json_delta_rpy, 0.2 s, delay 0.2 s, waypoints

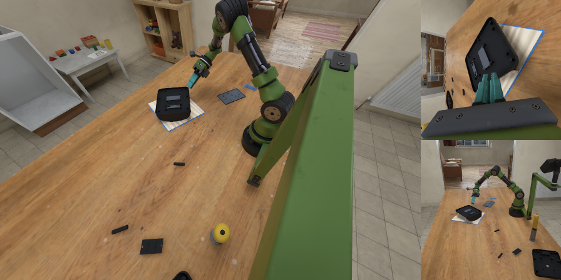R 440 -95 105, 29 72 -63, 25 -70 -67, 6. Camera 16 436 537, 29 -51 -81, -87 -49 0

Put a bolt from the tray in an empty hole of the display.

{"arm": {"position": {"x": 31.8, "y": 35.2, "z": 5.0}, "rotation": {"roll": -1.5, "pitch": -18.5, "yaw": 17.2}, "grip": 0.00}}
